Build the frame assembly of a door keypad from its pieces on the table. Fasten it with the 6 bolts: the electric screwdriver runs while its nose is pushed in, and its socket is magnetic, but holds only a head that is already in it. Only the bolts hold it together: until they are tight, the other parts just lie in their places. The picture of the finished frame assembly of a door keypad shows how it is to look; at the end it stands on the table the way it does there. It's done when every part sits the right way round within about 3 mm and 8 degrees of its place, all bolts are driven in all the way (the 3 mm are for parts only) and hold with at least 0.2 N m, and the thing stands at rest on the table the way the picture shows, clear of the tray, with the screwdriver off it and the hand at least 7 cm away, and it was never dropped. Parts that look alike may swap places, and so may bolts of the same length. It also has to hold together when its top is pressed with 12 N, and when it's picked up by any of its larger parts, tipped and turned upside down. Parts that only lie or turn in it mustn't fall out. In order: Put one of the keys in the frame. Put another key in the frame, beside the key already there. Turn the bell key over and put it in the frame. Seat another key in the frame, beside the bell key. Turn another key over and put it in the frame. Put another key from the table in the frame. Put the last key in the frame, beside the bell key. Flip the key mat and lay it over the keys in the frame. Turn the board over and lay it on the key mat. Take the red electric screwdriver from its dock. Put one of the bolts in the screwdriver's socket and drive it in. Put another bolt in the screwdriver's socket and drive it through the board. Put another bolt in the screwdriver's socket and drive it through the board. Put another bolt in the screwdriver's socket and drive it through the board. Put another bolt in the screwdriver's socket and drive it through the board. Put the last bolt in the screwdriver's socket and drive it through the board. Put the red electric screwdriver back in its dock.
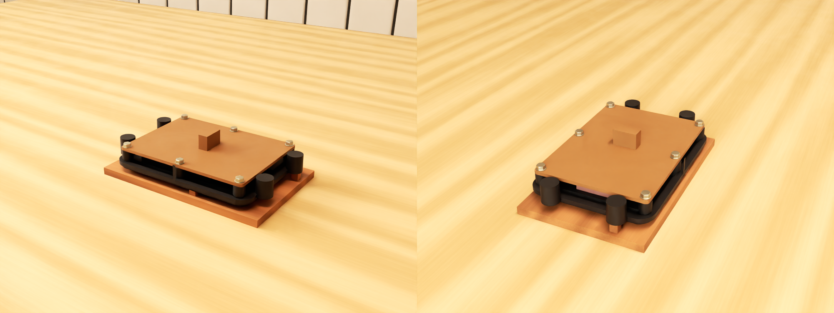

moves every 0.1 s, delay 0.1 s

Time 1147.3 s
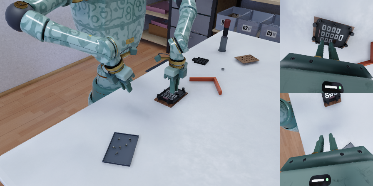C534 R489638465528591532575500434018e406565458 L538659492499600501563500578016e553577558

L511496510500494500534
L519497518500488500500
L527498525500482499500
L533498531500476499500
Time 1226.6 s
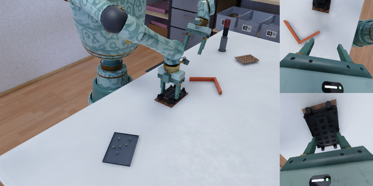C534 R534666495501600500578499437063e479571470 L564638551472591469425500566077e590552630

hold
hold
R500498500 L499496500
R500495500 L499491501
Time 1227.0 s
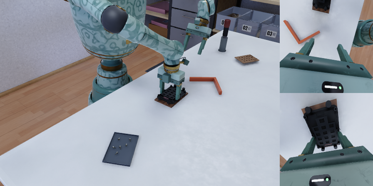C534 R534666495501600499578499437071e479571471 L565638551472591469425500566077e590552630

R499489500 L500481501e499498509
R499484500 L500470500
R500484500 L499462500
R500487500 L498458501
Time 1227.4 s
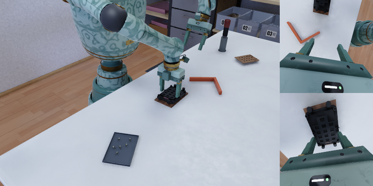C534 R534663495501600499578498437071e478569469 L565633552472591469425500566077e589550634

R499493501 L499465501
L499476500
L500487499
L500495500
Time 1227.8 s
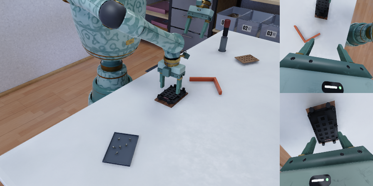C534 R534658495501600499578498437071e478566468 L564617552472591468425500566077e587545638

hold
hold
hold
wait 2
B500502500
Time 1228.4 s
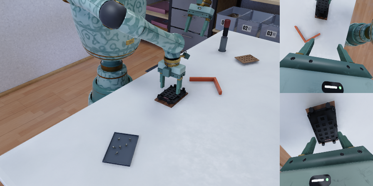C534 R534659495501600499578499437071e478566468 L564615552472591469425500566077e587544638

B500509500
B500517500
B500525500
B500533500
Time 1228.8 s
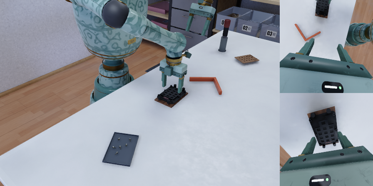C534 R537659499501600499578499437071e481566471 L568615555472591469425500566077e590544640

B500540500
B500546500
B500551500
B500554500
